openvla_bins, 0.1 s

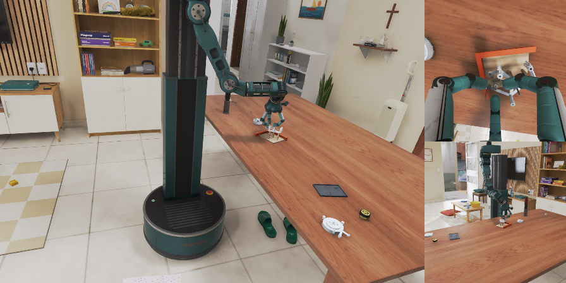R 327 -91 1520, -6 88 47, -1 47 -88, 29, tips 0 -23 136, 20 11 136, -20 11 136. Base. Camera 627, 8 -90 -44

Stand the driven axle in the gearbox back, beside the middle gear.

129 122 125 128 128 128 52 128 128 128 128 128 128 128 128 128 128 128 128
